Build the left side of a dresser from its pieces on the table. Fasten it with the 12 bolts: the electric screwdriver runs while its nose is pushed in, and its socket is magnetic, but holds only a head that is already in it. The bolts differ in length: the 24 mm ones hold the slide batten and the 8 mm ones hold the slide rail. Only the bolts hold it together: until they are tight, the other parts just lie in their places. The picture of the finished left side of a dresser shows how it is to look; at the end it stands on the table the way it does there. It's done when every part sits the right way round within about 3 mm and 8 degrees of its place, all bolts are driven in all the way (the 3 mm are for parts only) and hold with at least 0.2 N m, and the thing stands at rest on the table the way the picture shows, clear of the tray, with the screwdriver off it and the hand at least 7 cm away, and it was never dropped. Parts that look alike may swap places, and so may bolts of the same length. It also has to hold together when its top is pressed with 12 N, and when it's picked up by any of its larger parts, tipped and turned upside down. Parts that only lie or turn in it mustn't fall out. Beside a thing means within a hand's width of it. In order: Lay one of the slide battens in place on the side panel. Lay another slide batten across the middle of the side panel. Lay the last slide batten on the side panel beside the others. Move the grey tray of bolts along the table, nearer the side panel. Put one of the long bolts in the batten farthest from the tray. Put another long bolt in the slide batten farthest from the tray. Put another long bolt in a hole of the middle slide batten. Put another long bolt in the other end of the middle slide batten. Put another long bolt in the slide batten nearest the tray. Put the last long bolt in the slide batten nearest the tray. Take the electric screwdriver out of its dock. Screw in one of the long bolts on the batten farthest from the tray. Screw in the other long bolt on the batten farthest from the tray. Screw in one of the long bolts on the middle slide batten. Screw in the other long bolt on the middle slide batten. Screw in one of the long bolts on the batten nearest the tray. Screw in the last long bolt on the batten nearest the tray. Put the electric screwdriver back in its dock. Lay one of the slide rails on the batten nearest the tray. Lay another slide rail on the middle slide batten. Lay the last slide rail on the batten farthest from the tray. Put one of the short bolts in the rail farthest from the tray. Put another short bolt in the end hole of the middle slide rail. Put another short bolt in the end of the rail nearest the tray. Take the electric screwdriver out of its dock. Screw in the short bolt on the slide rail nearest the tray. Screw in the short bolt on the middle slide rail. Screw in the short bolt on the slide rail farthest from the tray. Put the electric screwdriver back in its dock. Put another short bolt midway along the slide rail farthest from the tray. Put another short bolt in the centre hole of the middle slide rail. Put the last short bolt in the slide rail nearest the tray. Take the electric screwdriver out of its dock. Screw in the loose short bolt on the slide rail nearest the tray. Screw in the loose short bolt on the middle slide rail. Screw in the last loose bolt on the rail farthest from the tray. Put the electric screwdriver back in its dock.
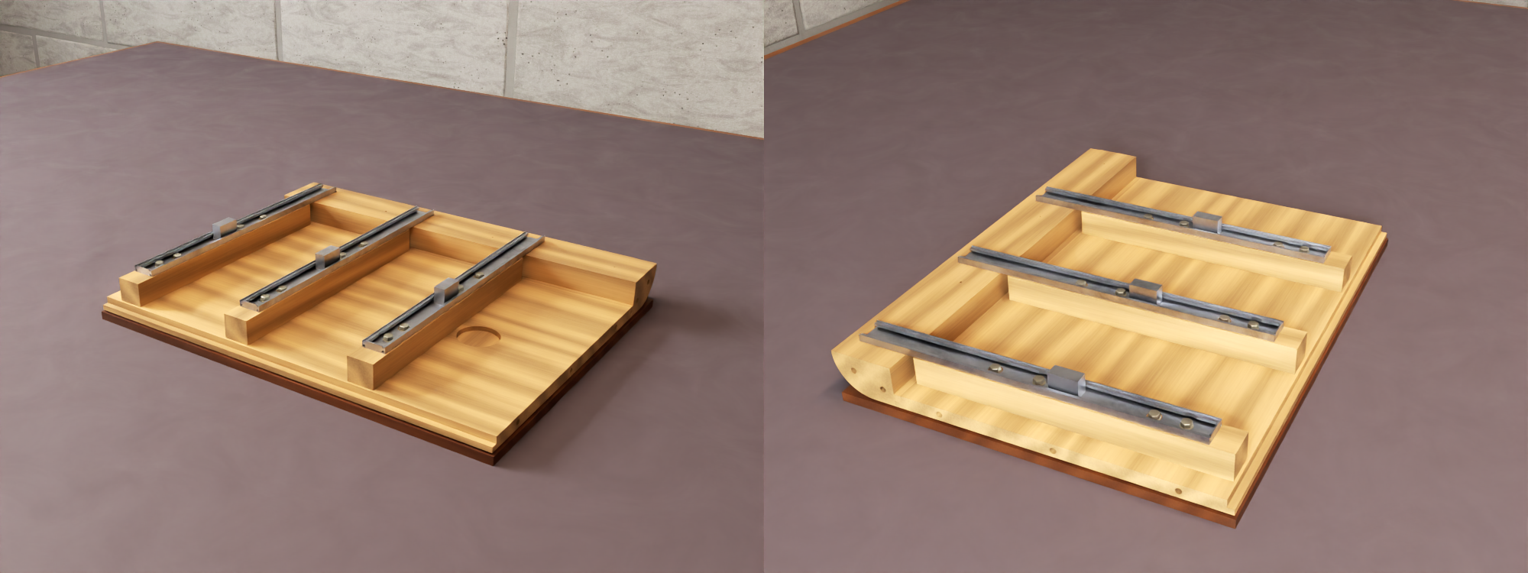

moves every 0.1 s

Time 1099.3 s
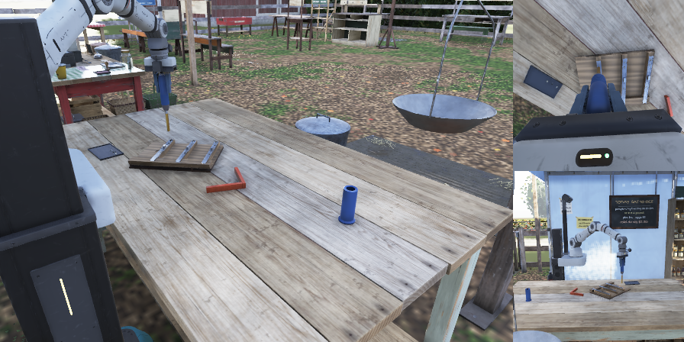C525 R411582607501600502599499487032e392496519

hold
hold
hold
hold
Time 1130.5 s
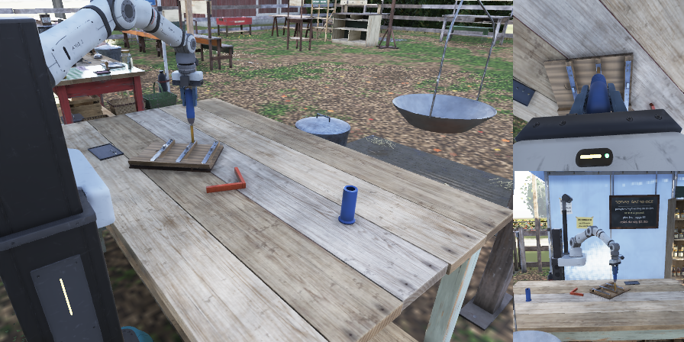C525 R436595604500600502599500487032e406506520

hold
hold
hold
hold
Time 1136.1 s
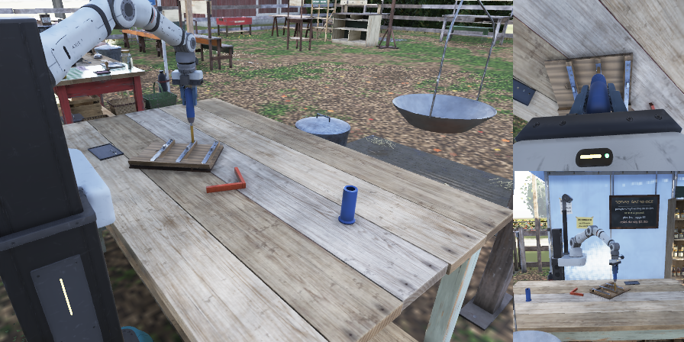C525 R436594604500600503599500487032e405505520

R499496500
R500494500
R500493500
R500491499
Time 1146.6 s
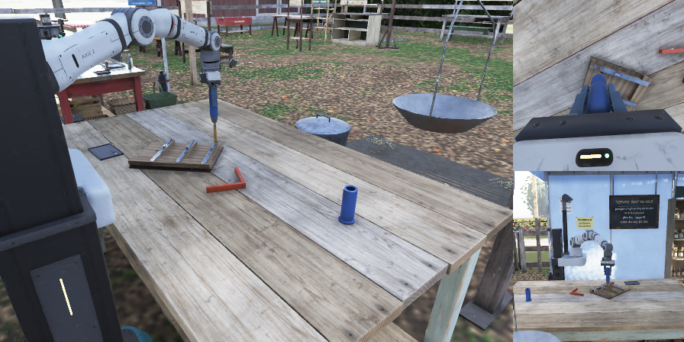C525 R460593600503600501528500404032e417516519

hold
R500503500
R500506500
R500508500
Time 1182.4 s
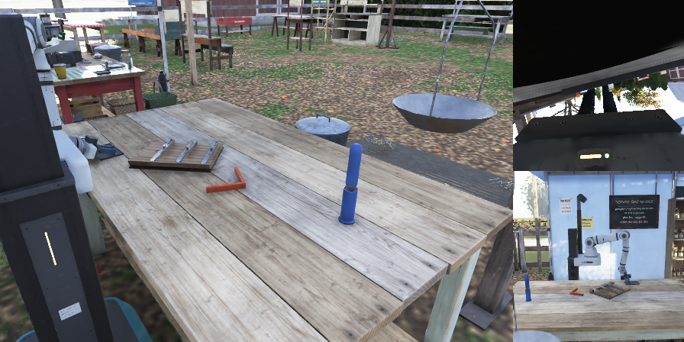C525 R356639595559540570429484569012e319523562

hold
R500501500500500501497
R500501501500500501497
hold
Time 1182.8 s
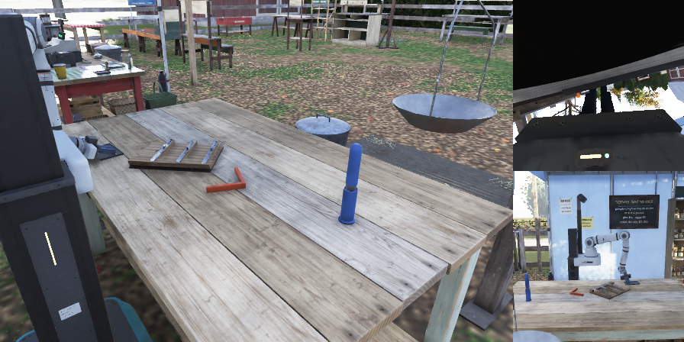C525 R356639595559540570430483569006e319523562

R500501500
R500501500499500500504
R500501500499500500504
hold
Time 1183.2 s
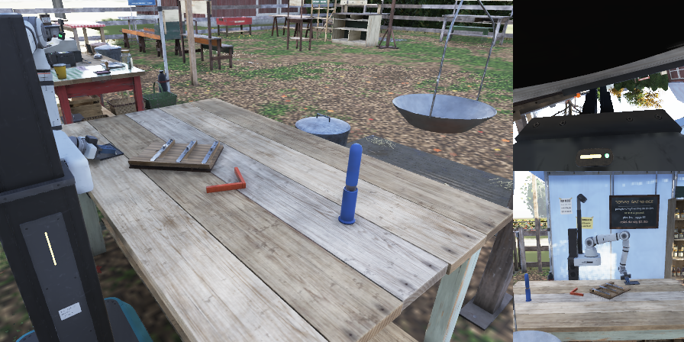C525 R356639595559540570430484569005e319523562

hold
hold
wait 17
R500499500500500500490
R500497500
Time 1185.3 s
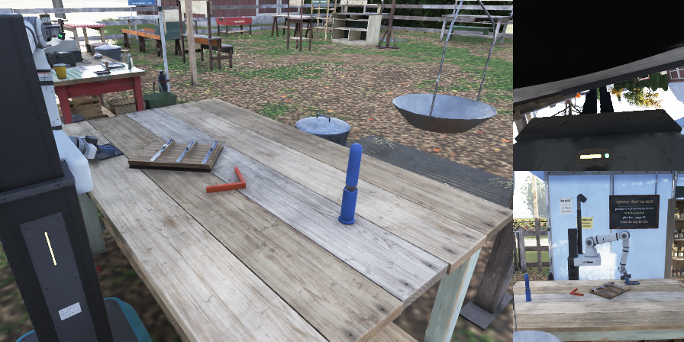C525 R356639595559540570430484569005e319523562

R501493500
R503489499501501501500
R508486499501504503500
R514486498501507505500
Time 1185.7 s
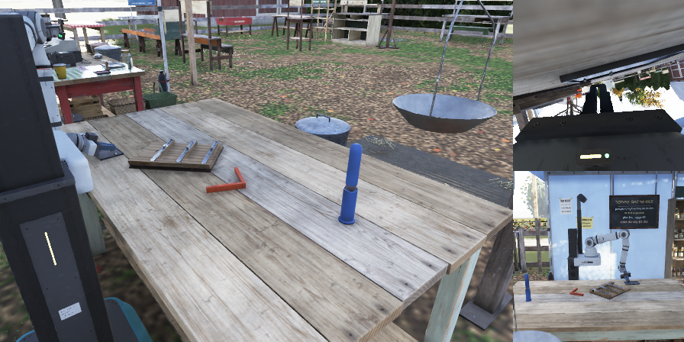C525 R357635595560541569432482571004e320518561

R520486498502511507500
R525488496503514508500
R528489495503515509500
R529489496503515509500
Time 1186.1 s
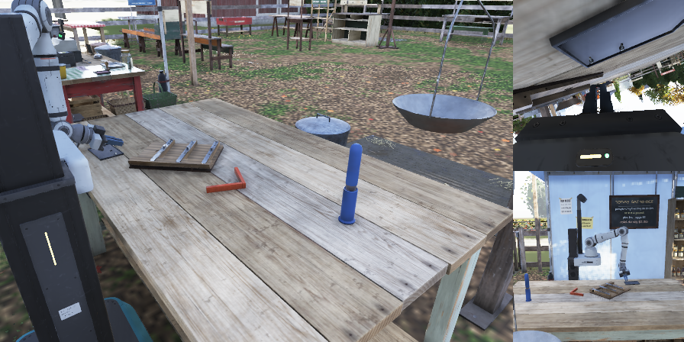C525 R366630594566545560446473580004e328510560

R529490496503515509500
R527491496503515509500
R526491495503515509500
R527491495503515510500
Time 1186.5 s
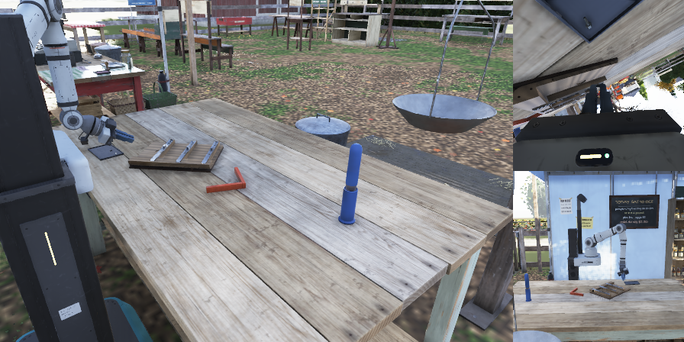C525 R379626592572553545472462588004e338502558

R527492495503515510500
R526493495503515509500
R526494495503515509500
R526494495503515510500
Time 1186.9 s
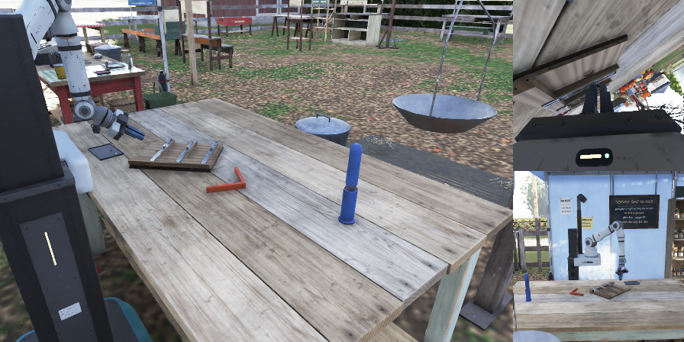C525 R391623589572562531499456590004e349495555

R527494495503516510500
R526495495503515509500
R526496495503515509500
R526496495503515509500
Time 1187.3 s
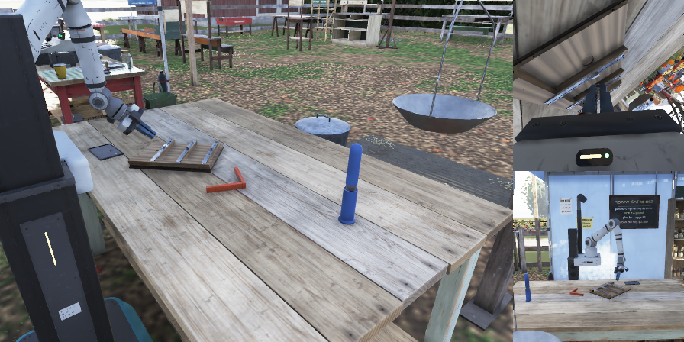C525 R403621587568571518526454585004e359490551

R526496496503515510500
R525497495503515510500
R525497496503515509500
R525498496503515509500
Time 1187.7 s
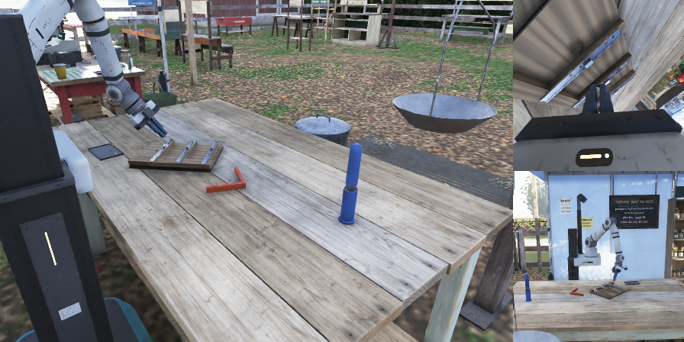C525 R414619585560580507550455574004e369486547

R525499496503515510500
R525500496504515510500
R525501496504515509500
R525502496503515509500
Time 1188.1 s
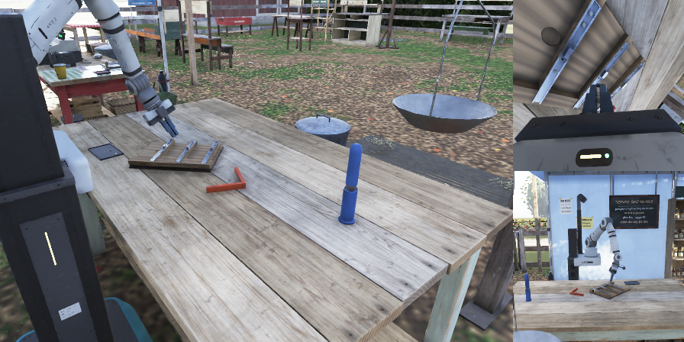C525 R425619583549587499572461558004e379486543

R525502497503515510500
R525503497503515510500
R524503497503515509500
R523504497503515509500
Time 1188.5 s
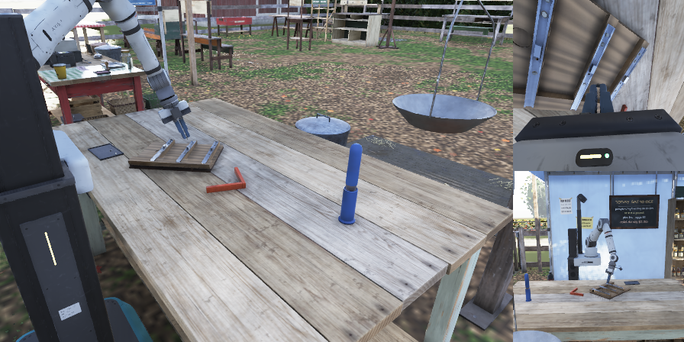C525 R434620582536593494586469541004e389489540

R523504497503515510500
R524503497503515510500
R524504497503515509500
R524505498503515509500
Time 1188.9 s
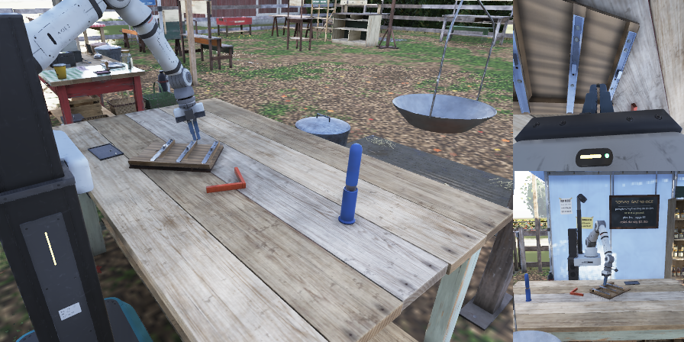C525 R446622581519598491597483516004e399494538

R524505499503515509500
R524506499504514509500
R520507499503512508500
R516507499502510506500
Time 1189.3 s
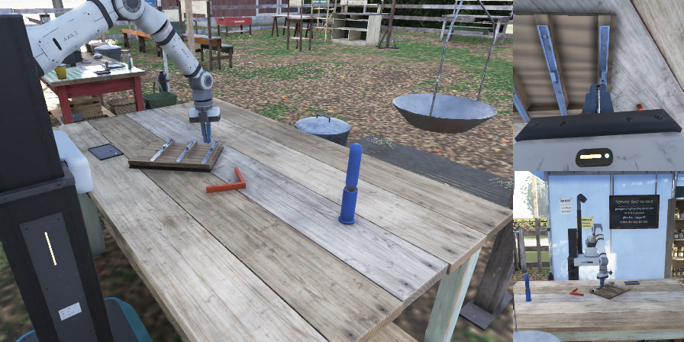C525 R455625580504600494600496495004e408501535

R511506499501507504500
R505506499501503502500
R502504499
hold
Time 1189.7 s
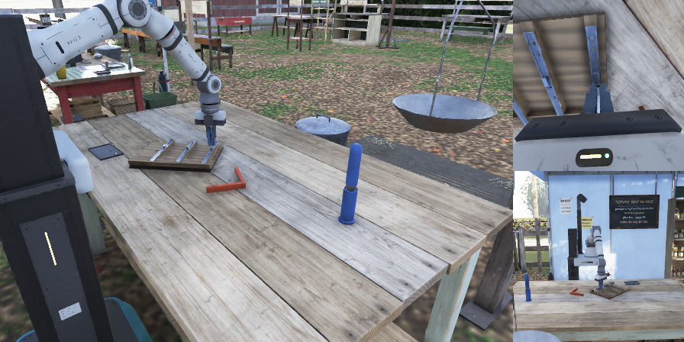C525 R458628580500600495599500488004e412505534

hold
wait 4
R500500500500501500500
hold
hold
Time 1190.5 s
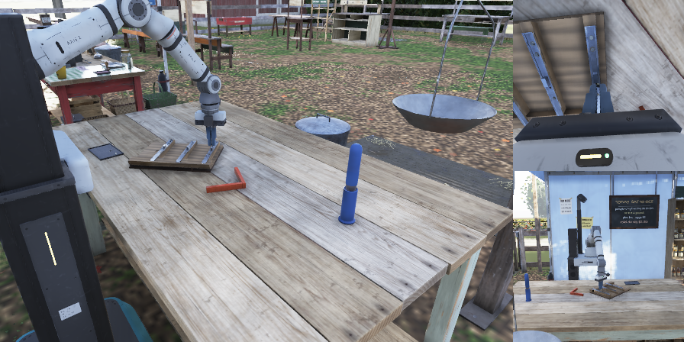C525 R458628580500600495599500488004e412505534

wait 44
R499501499
R499502499499500500500
R498503498
R498504498498500501500
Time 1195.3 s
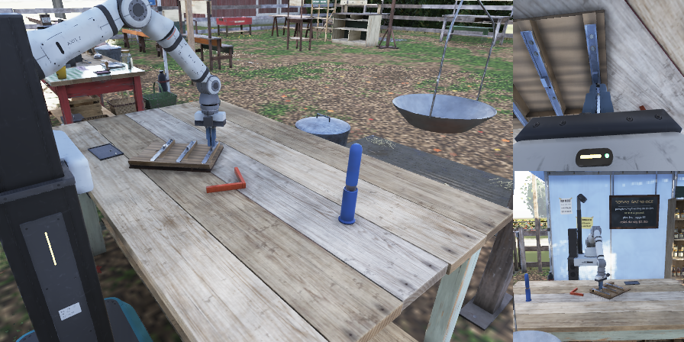C525 R458628579500600494599500488004e412506534

R498505498
R499505498499500500500
R499504498499500500500
R498504499
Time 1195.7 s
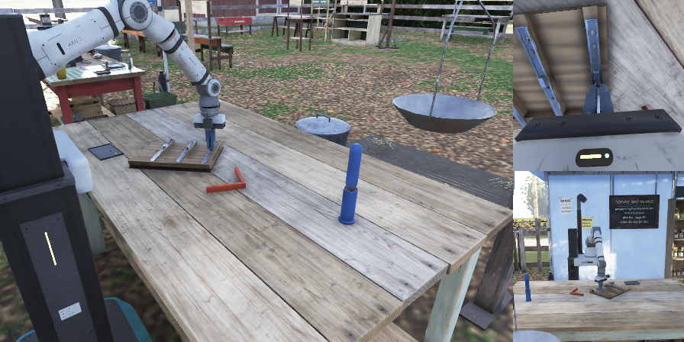C525 R457630578499600492599500488004e412507535

R499504499499500500500
R500503499
R500502500
R500503500
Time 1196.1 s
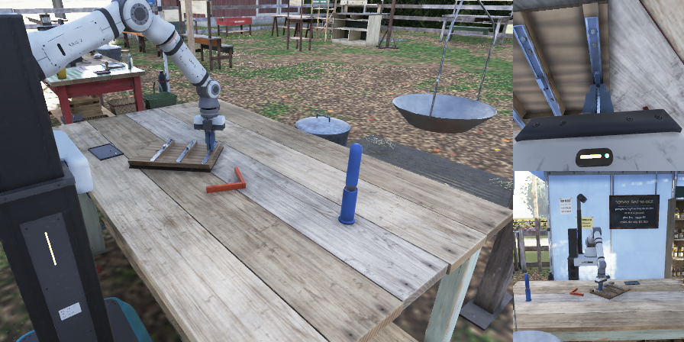C525 R457632578499600491599500488004e412508535

R500503500
R500502500
R500502500
hold
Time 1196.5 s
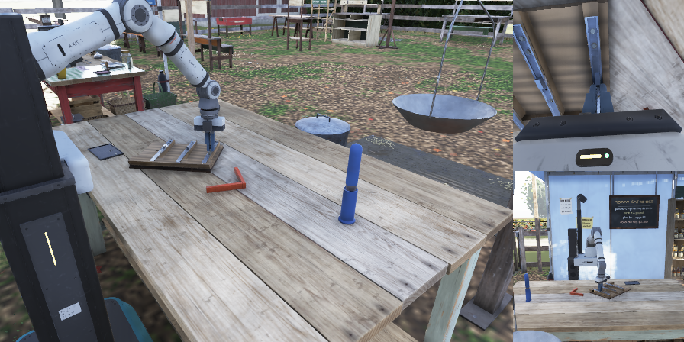C525 R457633578499600491599500488004e412509536

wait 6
R500501500
R500500500
hold
R500500500500500500514
R500500500500500500508
hold
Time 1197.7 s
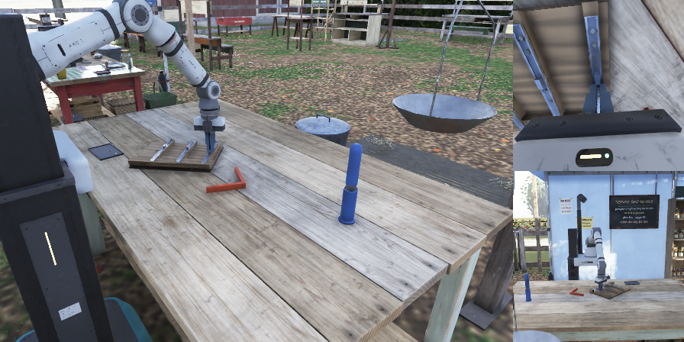C525 R457633578499600491599500488008e412509536

hold
hold
hold
hold
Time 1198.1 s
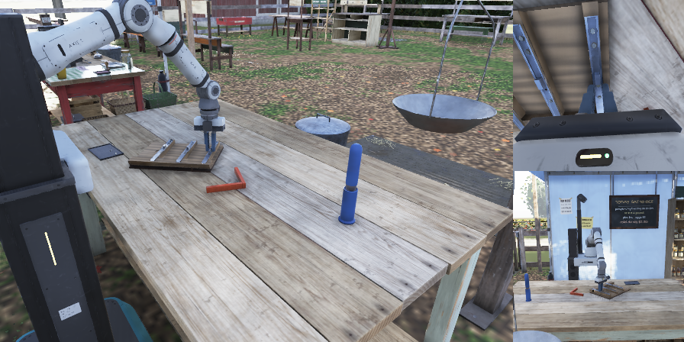C525 R457633578499600491599500488012e412509536

hold
hold
hold
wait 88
R500497500
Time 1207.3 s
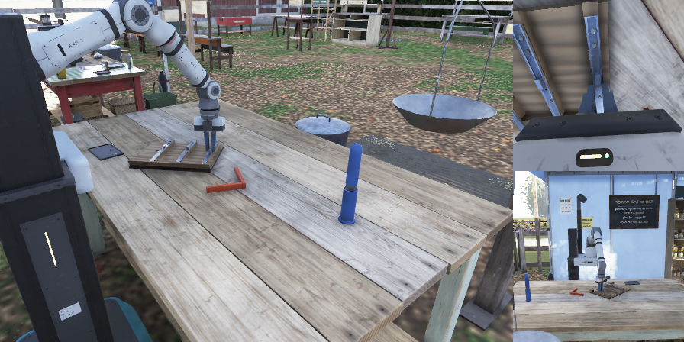C525 R457633578499600491599500488012e412509536

R499495500
R496491500499501501500
R492488500497502501512
R482486502494504502500
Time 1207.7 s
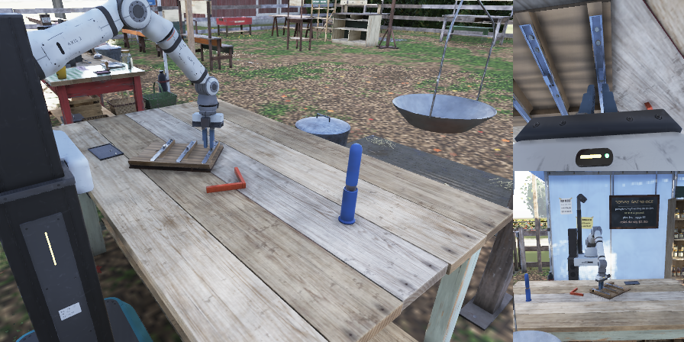C525 R455629578498599488599501485015e411506536

R471486504492506503500
R461487505489509505500
R455489505487511506500
R453491505486511506500
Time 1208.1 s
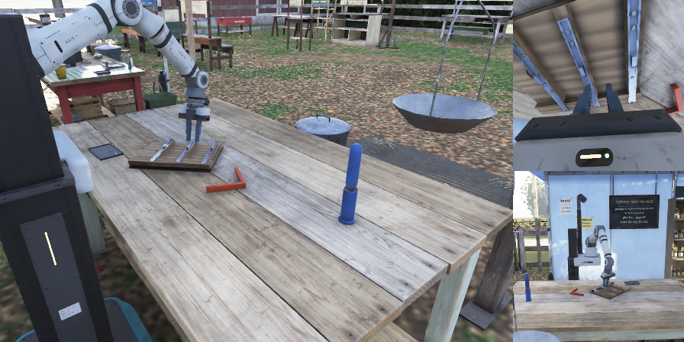C525 R440624580489596475596504473024e404505540

R453493505485511506500
R453495504485511506500
R452497504485511506500
R451498505486511506500
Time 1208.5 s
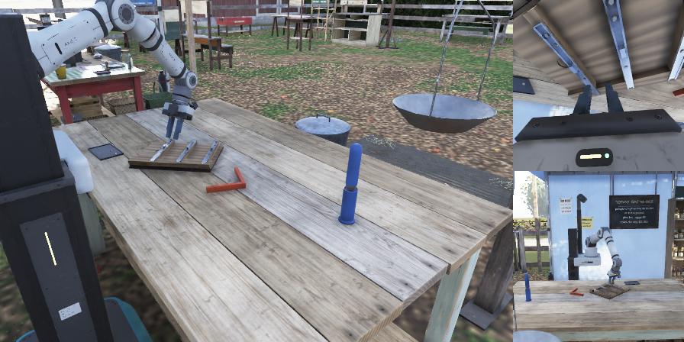C525 R417621582475586455589503455024e397509548

R451500506486511506500
R451502506486511506500
R451505506486511506500
R452507507486511506500
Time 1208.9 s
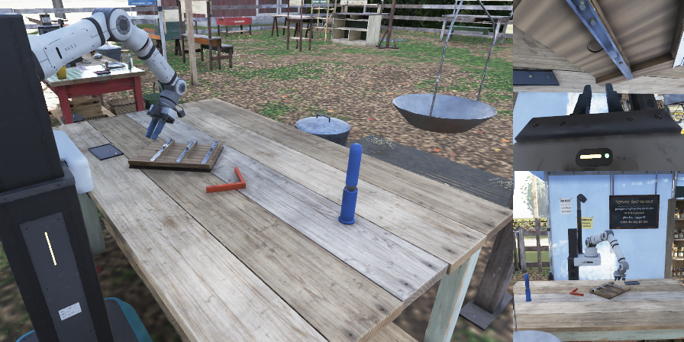C525 R395622585460573444581499441024e390517554

R453509507486511507500
R453511507486511507500
R452512507486511506500
R453513506486511506500
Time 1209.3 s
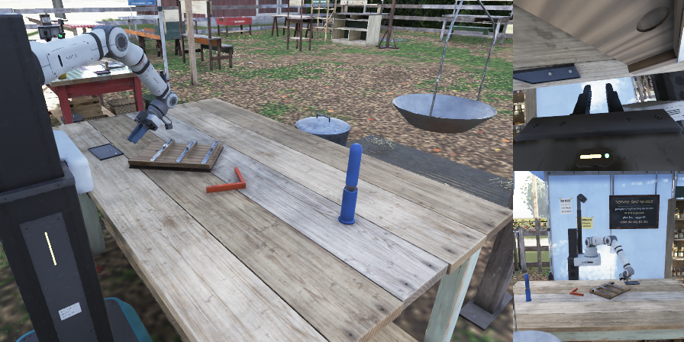C525 R375627588445556438571492430024e384530560

R455515505486511506500
R462516504489510505500
R471515503491508503500
R482511502495505502500
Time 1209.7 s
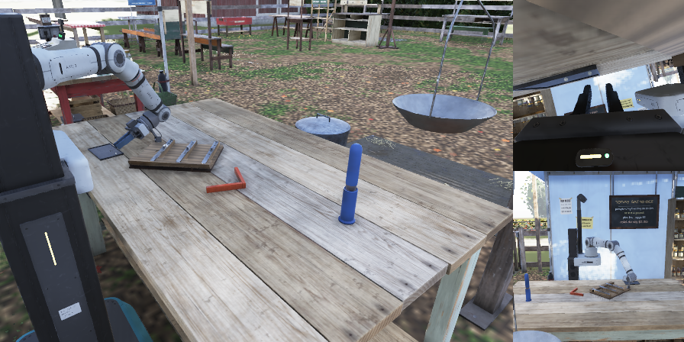C525 R360634590434542438562483423024e378543563

R491507502498502502500
R497503501499501501500
hold
hold
hold
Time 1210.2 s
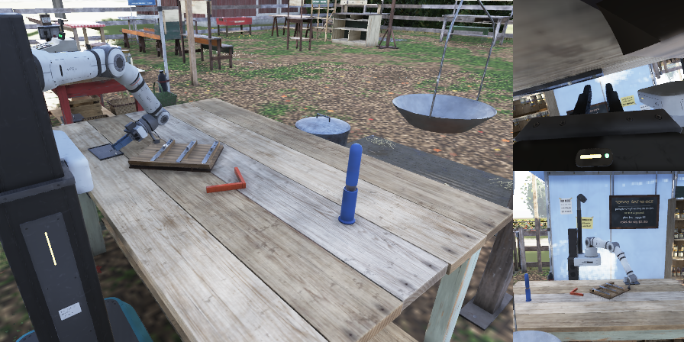C525 R358635590433540438561483423024e378546563

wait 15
R500500500500500500487
hold
hold
hold
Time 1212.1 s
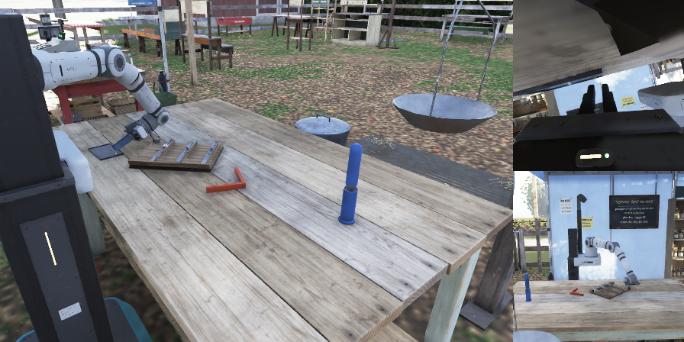C525 R358635590433540438561483423011e378546563

hold
R500501501500503500500
R500503501500505500500
R500505501500507500500
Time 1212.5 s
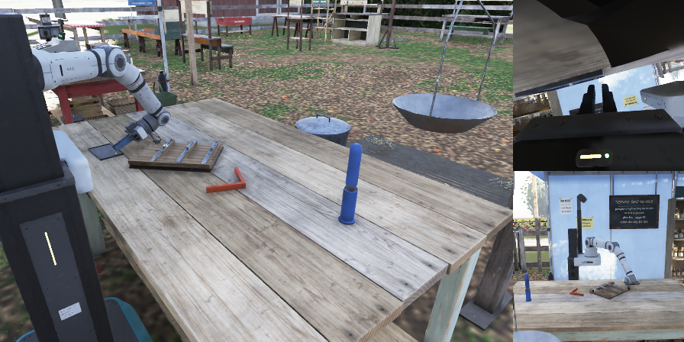C525 R358636590431540440558483421011e379546563

R499507502500507500500
R500507502
R500506501500502500500
R500504500
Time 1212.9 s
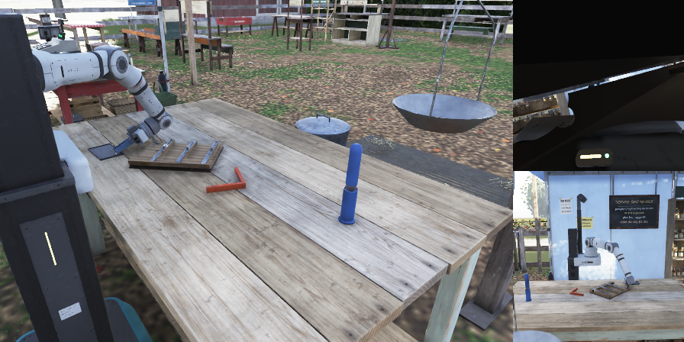C525 R358639591427540445553483417011e380548562

R500502499
hold
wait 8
R499499499
hold
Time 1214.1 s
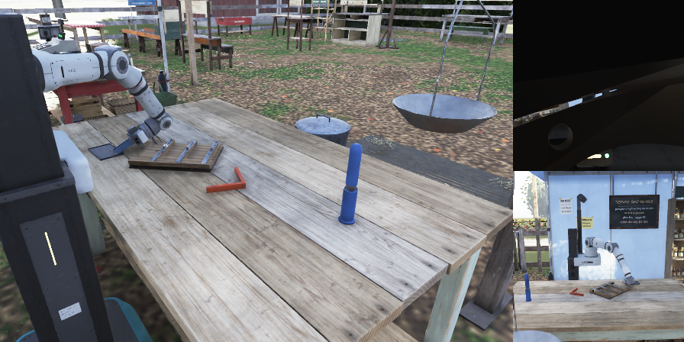C525 R358639591426540446553483417011e380548562

hold
R500501500
hold
R500501500
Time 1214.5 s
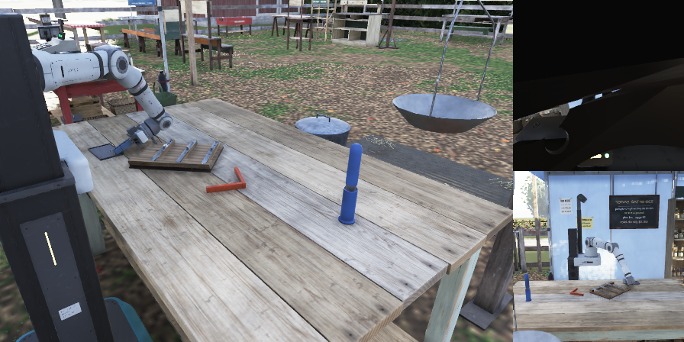C525 R358639591426540445553483417011e380548562

hold
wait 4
R500501500500500500496
hold
hold
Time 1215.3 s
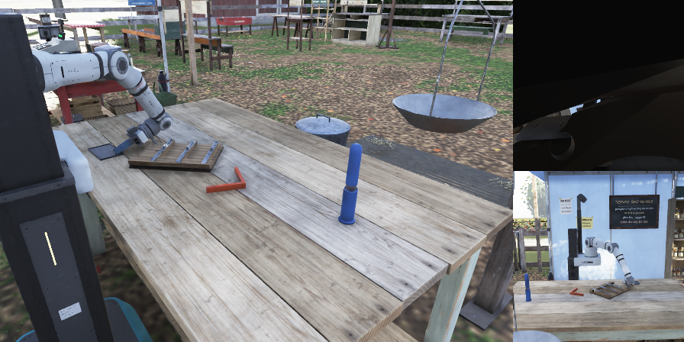C525 R358639591426540445553483417005e380548562

R500500500500500500497
hold
hold
R500500499500500499504
hold
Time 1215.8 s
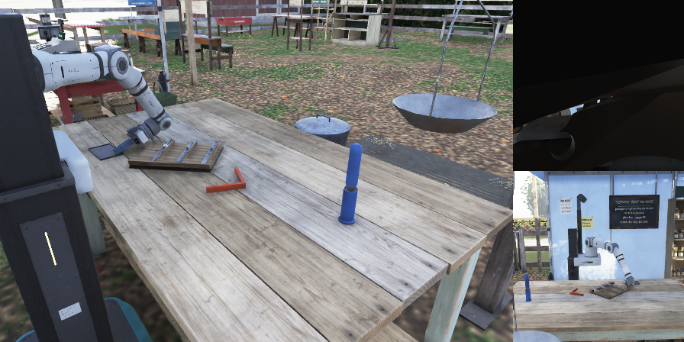C525 R358639591426540446553483417004e380548562

hold
hold
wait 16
R500500500500499500490
R500498500
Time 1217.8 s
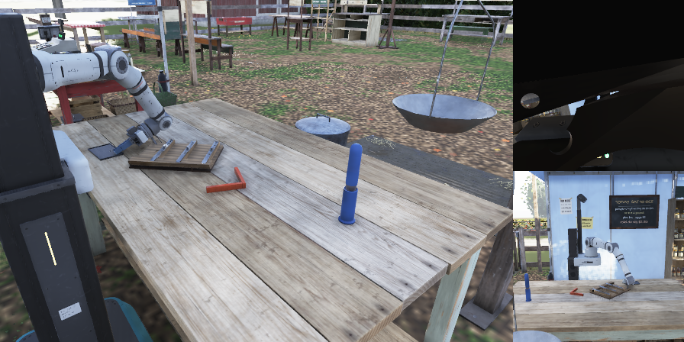C525 R358639591427540445553483417004e380548562

R501495500501500500500
R503490500502500500500
R507486500503498499500
R513484499505495497500
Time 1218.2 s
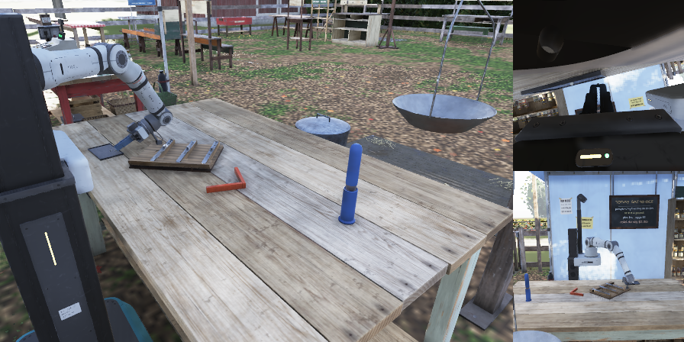C525 R360635590429543445555485417004e381543562

R520484497507493496500
R527485496510491496500
R532486495512489495500
R533487495513488494500
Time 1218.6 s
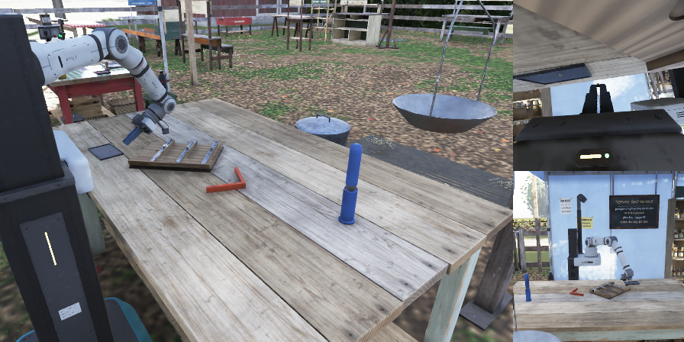C525 R372628589440557444565494424004e383531561

R534489495513488494500
R534491495513489494500
R534492496513489494500
R534493497513488493500
